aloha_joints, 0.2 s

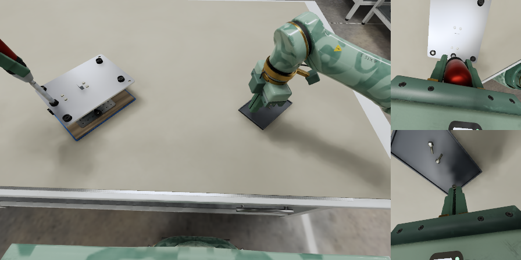R joints 80 39 -70 103 -141 112 102, 524 -158 40, 1 12 -99, -98 -19 -3, 3. L joints 97 78 -65 110 133 -110 23, 494 380 201, 21 -19 -96, -70 -71 -1, 36. Torso joints 200. Base. Camera 197 2 456, 51 1 -86, 3 -100 0
[1.695, 1.365, -1.139, 1.917, 2.327, -1.923, 0.405, 0.33, 1.394, 0.673, -1.215, 1.791, -2.467, 1.955, 1.784, 0.02, 0.200, 0.000, 0.000, 0.000]

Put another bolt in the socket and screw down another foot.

[1.685, 1.366, -1.143, 1.919, 2.320, -1.913, 0.399, 0.00, 1.390, 0.664, -1.195, 1.806, -2.427, 1.901, 1.689, 0.00, 0.199, 0.000, 0.000, 0.000]
